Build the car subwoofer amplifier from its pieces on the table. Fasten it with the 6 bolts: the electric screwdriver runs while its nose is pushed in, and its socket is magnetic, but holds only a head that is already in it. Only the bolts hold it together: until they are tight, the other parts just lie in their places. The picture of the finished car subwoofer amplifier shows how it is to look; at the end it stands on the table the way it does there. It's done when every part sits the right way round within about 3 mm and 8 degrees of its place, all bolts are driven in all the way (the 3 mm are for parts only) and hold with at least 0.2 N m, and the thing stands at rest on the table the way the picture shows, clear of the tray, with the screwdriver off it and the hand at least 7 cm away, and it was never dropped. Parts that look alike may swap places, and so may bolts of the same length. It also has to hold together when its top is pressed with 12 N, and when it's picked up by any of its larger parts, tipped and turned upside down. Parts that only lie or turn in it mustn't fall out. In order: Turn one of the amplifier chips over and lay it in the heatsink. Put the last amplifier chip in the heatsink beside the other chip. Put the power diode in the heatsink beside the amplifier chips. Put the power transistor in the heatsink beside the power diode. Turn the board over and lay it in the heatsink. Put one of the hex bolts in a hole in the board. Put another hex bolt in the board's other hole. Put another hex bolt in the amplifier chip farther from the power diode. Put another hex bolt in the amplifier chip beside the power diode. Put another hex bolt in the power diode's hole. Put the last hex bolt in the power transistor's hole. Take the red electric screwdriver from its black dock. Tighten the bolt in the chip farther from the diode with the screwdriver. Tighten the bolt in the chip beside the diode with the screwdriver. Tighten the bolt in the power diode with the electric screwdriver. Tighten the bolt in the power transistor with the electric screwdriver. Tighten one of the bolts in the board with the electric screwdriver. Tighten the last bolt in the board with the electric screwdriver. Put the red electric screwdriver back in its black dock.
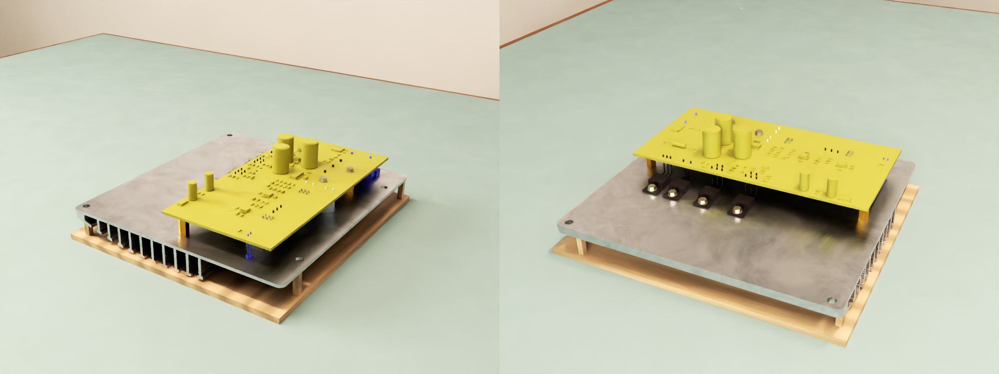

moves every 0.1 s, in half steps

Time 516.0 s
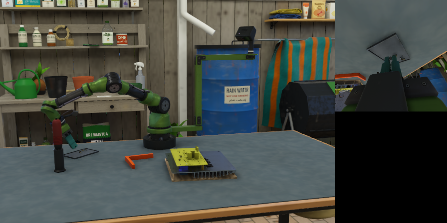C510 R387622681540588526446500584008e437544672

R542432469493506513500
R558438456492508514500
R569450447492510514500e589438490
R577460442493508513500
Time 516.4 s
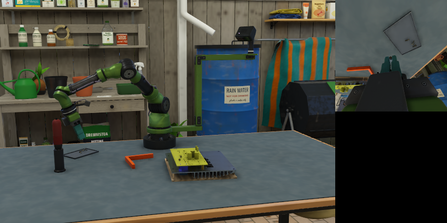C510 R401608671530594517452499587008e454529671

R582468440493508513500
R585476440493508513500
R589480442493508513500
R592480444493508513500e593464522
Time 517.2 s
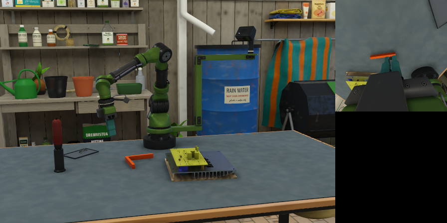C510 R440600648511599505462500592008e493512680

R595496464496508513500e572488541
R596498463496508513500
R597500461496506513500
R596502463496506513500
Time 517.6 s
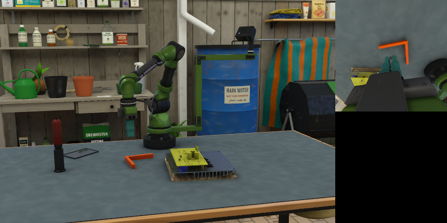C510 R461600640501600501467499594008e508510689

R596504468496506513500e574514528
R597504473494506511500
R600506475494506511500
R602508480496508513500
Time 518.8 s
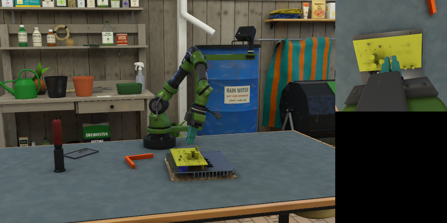C510 R521605630472596495481500598008e532517703

R583534498497510517500e535534479
R574540500496508516500e534536477
R561544501497508514500e530538476
R540542503499506510500e520530474
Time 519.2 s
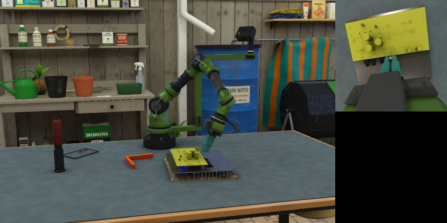C510 R538615629458591495488500599008e539525698

R521536501499504507500e510520479
R508526500
R503516500e497502489
hold
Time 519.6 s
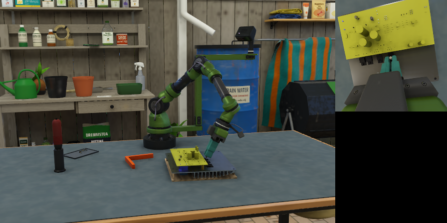C510 R540619629456590495489500599008e540528694

R500502500
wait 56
R503502500
R504506501e494500492
R504508501
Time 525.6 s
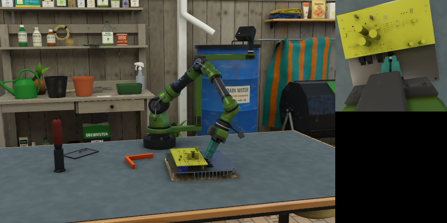C510 R540620630456590495489500599008e540528693

R503506500e494500492
R501506501
R500504500
hold
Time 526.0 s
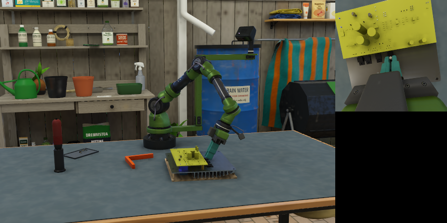C510 R541622630457590495489500599008e539528692

R501502501
hold
hold
hold
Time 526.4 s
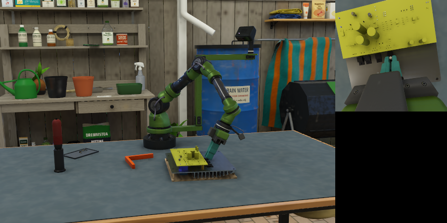C510 R541622630456590495489500599008e539528692

hold
hold
hold
R500502500500500500500
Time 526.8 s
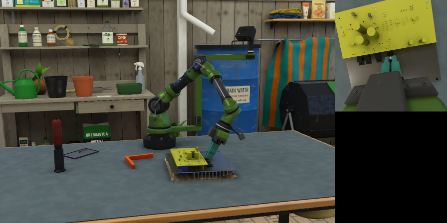C510 R541622630456590495489500599008e539528692

hold
hold
hold
hold
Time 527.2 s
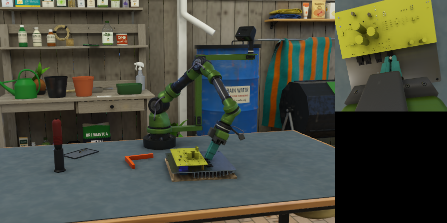C510 R541622630456590495489500599008e540528692

hold
R501498499500500500515
R501498499500500500505
hold
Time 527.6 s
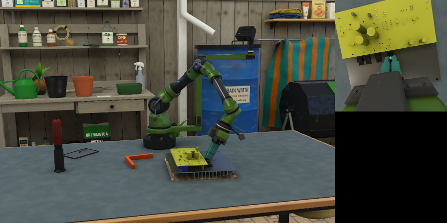C510 R541622630456590495490500599008e540528692

hold
R500500500
hold
hold
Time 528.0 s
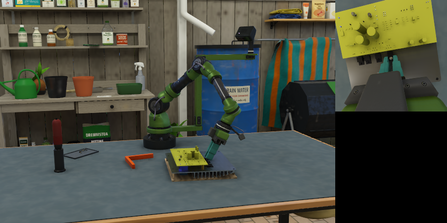C510 R541622630456590495489500599013e540528692

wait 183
R500494500
R500488500
R496478499500494500500
R490470499501490499500
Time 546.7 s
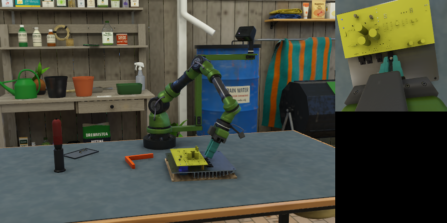C510 R540619630456590494488500599013e538526693

R480464497501484496500
R467462496501478496512
R452464497501470496500
R438468500501466493500
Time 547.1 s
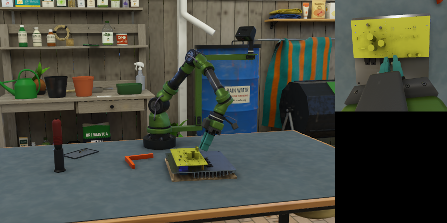C510 R534611629461591488471500596013e530518697

R425474499503466492500
R417480496503466494500
R411480499504466496500
R407480500504466496500
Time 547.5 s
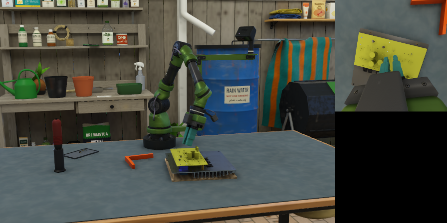C510 R516606629470593481447500585013e514508701

R404484503504466496500
R404490509504468496500
R402494513504468496500
R402494516504468496500
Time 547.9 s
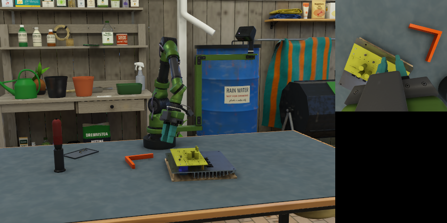C510 R495604631479595478428500569025e499503705

R401494517506470497500
R401496520506470497500
R401498523506470497500
R401500526506468497500
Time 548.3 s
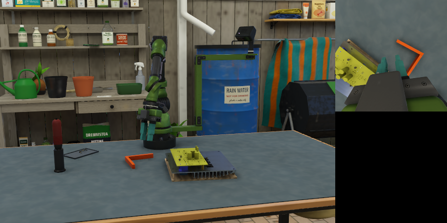C510 R473603635487596477414500551025e489501710

R403500530507468499500
R407500534507468499500
R410498537507468499500
R408498541506468500500
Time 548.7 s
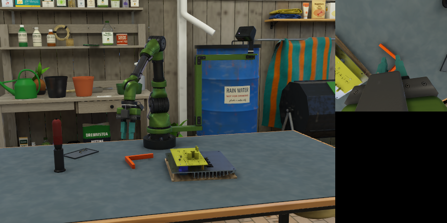C510 R452603643494598480404500529025e486501710

R410500546506468500500
R410504549507468499500
R410508551507468501500
R411510553507466501500
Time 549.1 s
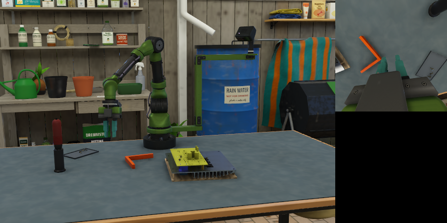C510 R433604653499599483400500507025e483502703

R415510554507466501500
R418512554507466501500
R421514557507464501500
R424516560508464503500
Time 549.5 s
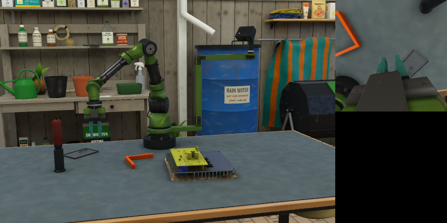C510 R417606664502599488401500484025e474506694

R432520563507464504500
R439526561507464504500
R447532557507464504500
R451538553507464504500
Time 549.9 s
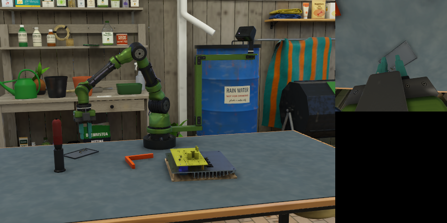C510 R401612679503600495411500455025e463511691

R456544544506466506500
R463548537504470504500e458526486
R473546527504476504500
R482540518503482503500
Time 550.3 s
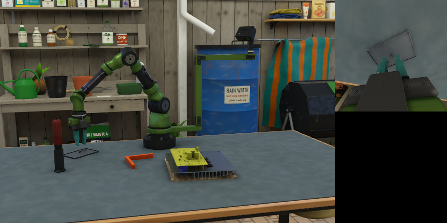C510 R393621686501600499422500438025e453516688

R490528510501488501500
R494518506501494501500
hold
hold
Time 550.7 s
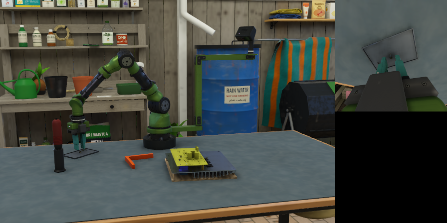C510 R392626688500600500427500432025e450518688

hold
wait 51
R500502500500500500489
R500504500
R499506501
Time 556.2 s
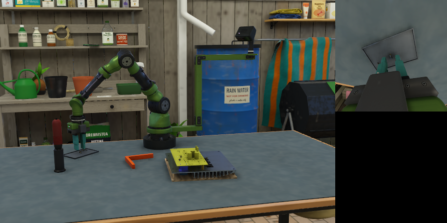C510 R392627688500600500427500432025e450518688

R499508501500502500500
R500510500
R500512500
R500514500
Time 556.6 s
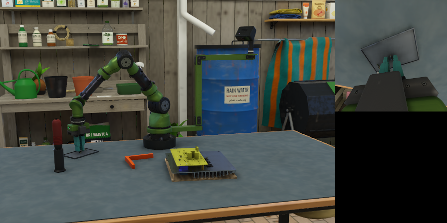C510 R391629689500600500426500433014e449519687

R501514499
R501512499
R500508500
R500504500
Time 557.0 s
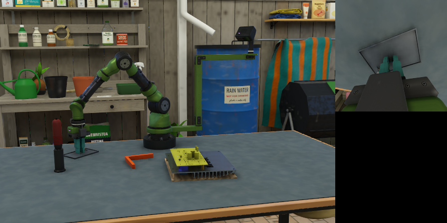C510 R391631689500600500426500433014e448520687

hold
R500500500500500500486
hold
hold
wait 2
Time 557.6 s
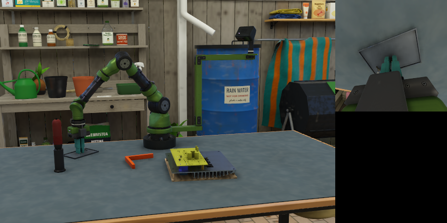C510 R391631689500600500426500433009e448520687

hold
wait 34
R500496500
R500492500500502500500
R499486501500506500500
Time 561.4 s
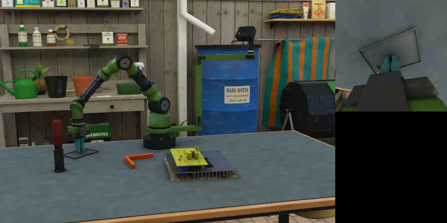C510 R391630689500600500426500433008e448520687

R499486501500514500500
R500490500500524500500
R501494499500530500500
R503498500500532500500
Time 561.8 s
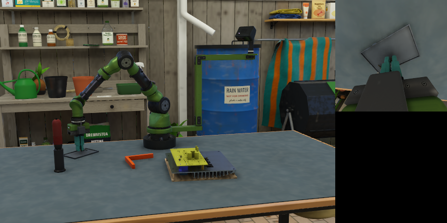C510 R391628689500600500416500446008e450519686

R501502501500534500500
R500502500500536500500
R500500500500536500500
R500498500500536500500e507508482
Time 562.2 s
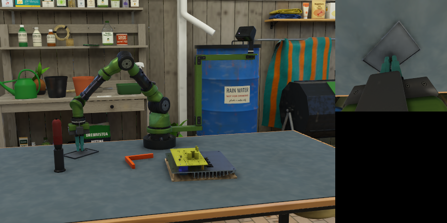C510 R392628689500600500405500470008e451520684

R501500499500536500500
R501500499500534500500
R501500501500534500500
R500500500500536500500
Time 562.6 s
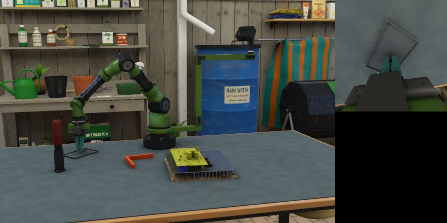C510 R392628689500600500400500496008e452522681

R500500500500536500500
R500500500500534500500
R500500500500534500500
R500500500500536500500
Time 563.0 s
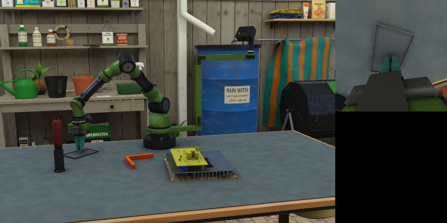C510 R392628689500600500403500523008e453523678

R501500499500536500500
R500500500500536500500
R499500499499534499500e503514483
R499498499500534500500
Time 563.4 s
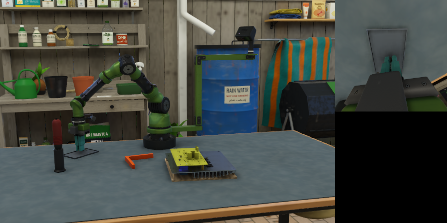C510 R392628688500600500412500548008e453525675

R500500500500536500500
R500500500500536500500
R500500500500534500500
R500500500500534500500
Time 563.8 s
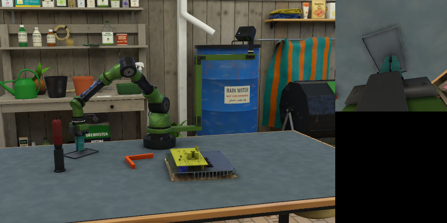C510 R392628688500600500429500570008e454527672

R500502500500534500500
R501504499500528500500
R501508499500520500500
R500512500500510500500
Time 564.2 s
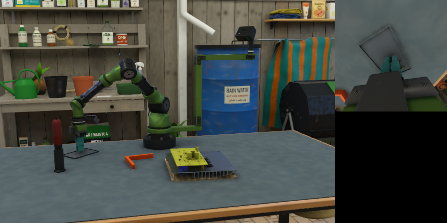C510 R392629688500600500445500584008e455529670

R500514500500504500500
hold
R501504501500500500515
R501502501500500500506
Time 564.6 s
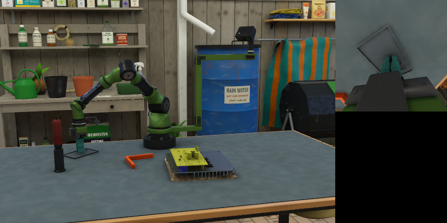C510 R392631688500600500447500585008e454530669

hold
hold
hold
hold
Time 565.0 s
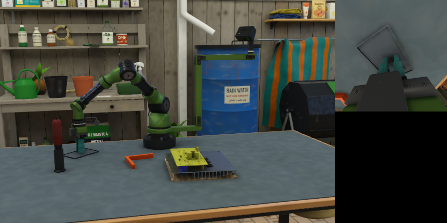C510 R392631688500600500447500585014e454530669

hold
hold
R499500499499500501500
R499500499494500506500
R496498499492500514500
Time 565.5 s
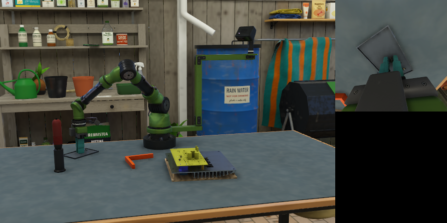C510 R392631688498600498447500585014e454530670

R494496497486500523500e516476515
R493496496483500528500
R493496496482500530500
R494494497480500531500
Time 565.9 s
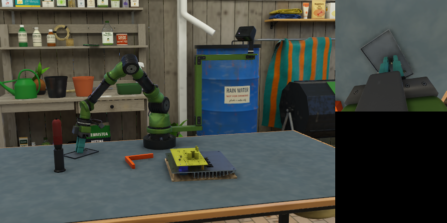C510 R390630687479597486446500584014e457523675

R497494497480500531500
R500494497480500531500e500476534
R499496499480500531500
R499496499480500531500
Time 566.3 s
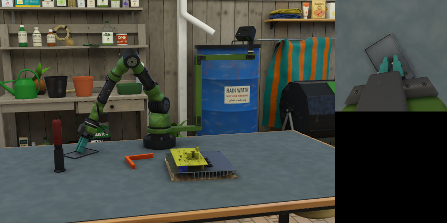C510 R390629687457586472446500584014e457518682

R499496499480500531500
R497494500483500528500
R497496503487500521500
R497498503492500514500
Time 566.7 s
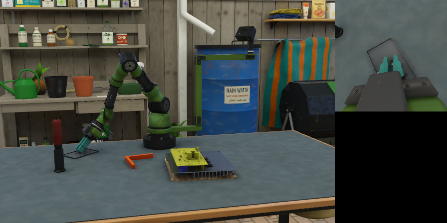C510 R390628687441572463447500585014e454522678

hold
hold
hold
hold
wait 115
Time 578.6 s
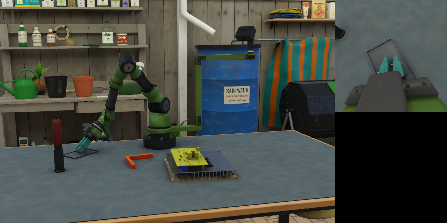C510 R390628687439570461447500585014e453523678

R503502500500502500500
R503504500
R501504501500502500500
R500502500
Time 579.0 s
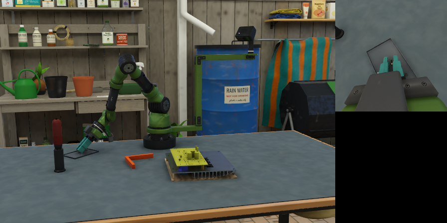C510 R390629687439569462448500585014e453524677

hold
R500502500
R500502500500500500486
hold
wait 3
